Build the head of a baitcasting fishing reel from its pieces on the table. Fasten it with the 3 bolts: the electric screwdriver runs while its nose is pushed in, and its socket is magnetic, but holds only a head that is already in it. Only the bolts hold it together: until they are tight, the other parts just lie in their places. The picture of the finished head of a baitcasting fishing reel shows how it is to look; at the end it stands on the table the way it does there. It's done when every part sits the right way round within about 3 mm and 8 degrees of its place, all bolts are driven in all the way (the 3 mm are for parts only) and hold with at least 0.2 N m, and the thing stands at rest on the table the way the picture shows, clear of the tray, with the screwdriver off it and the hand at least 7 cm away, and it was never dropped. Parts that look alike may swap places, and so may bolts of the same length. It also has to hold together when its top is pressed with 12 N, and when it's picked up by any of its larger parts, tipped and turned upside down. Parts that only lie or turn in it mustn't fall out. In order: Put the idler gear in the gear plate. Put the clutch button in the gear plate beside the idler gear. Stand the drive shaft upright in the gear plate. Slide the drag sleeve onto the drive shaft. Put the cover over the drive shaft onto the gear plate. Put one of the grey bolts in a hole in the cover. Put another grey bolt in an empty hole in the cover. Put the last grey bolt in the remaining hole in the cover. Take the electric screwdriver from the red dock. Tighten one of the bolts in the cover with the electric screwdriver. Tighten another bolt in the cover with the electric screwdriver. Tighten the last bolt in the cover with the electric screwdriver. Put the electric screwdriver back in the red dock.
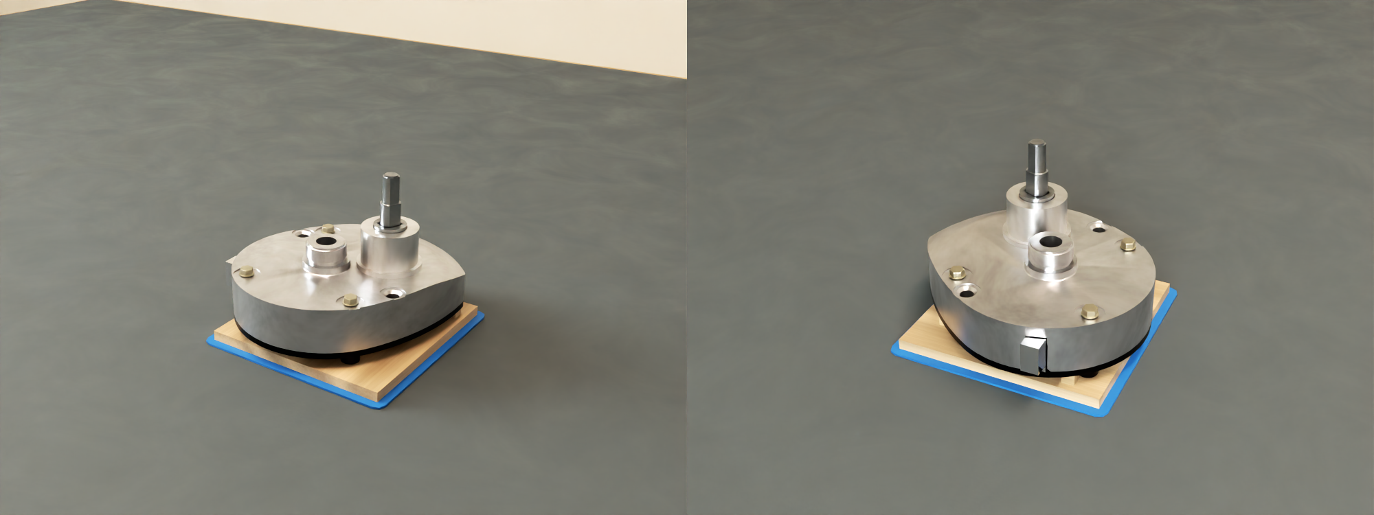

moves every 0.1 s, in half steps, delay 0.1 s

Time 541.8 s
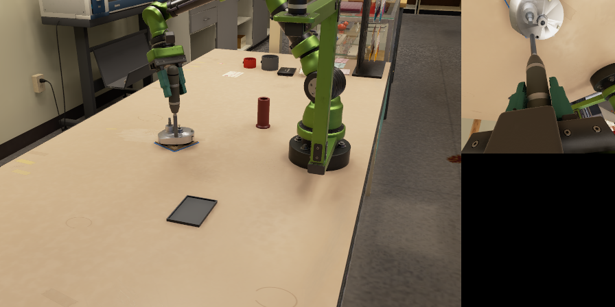C524 R461599578524590463584499555037e521526589

hold
hold
hold
hold
hold
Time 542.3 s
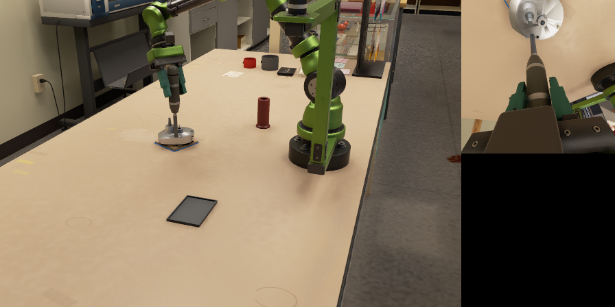C524 R461599578524590463584499554037e521526589

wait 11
R502508499
R502506499
R502500499
R500492500
R500482500500500500500
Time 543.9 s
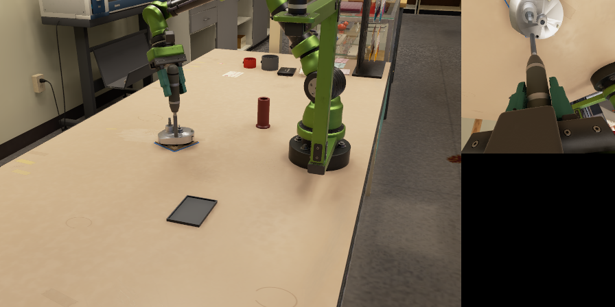C524 R461598578524590463584499554037e521526589

R500472500
R501464509
R500466519
R500476536
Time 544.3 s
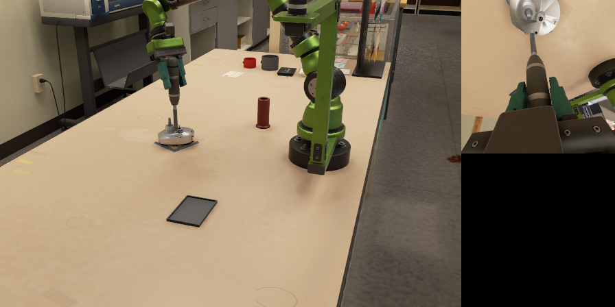C524 R461594579524590463584499554037e522525588

R502486551
R502496558
R501502559
R501508549
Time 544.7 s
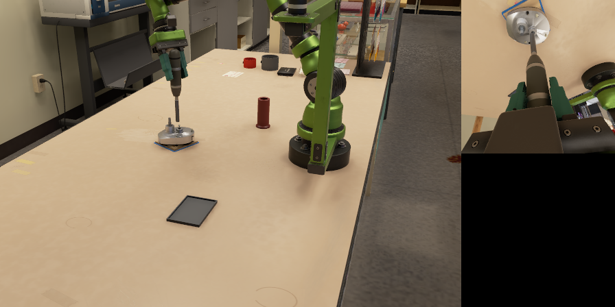C524 R462591590524590463584499554037e522526591

R501514535
R500514519500500500500
R500512507
R501508502
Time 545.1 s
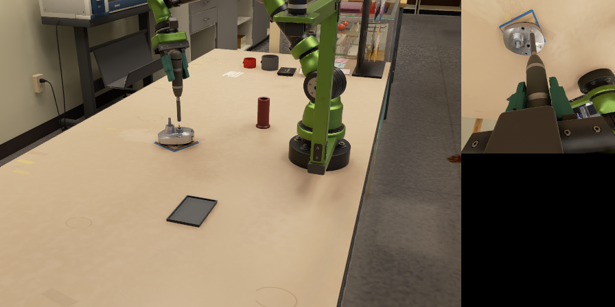C524 R462593597524590463584499554037e521529595

R500502500
hold
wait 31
R500500500
R500504500
